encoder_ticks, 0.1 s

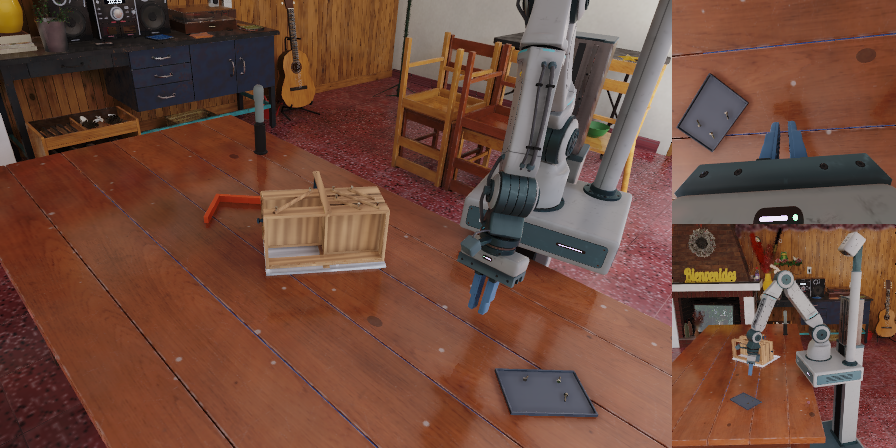R joints 7 29 12 126 -22 18 -143, 491 27 92, 15 -1 -99, -22 -97 -3, 11. Torso joints 505. Base. Camera 1234 162 679, -73 -45 -52, -55 83 4
2124,2376,2189,3483,1795,2258,426,11,505,0,0,2048

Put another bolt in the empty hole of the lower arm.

1941,2374,2046,3531,1718,2126,540,11,505,0,0,2048
